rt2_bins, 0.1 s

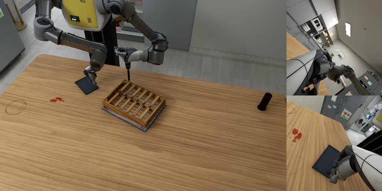R 462 183 812, 11 8 -99, -57 -81 -13, 0, tips 18 41 122, 19 60 124, 6 47 80, -11 43 72. L 389 346 1064, -30 -94 18, -95 28 -14, 0, tips 25 -83 120, 25 -85 101, 5 -35 63, -12 -32 58. Base. Camera 1395 764 1816, -66 -18 -73, -25 97 -1

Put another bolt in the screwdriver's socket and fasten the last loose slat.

0 128 128 128 128 128 128 255 128 128 128 128 128 128 128 128 128 128 128 128 128 128 127 128 128 128 255 128 128 128 128 128 128 128 128 128 128 128 128 128 128 128
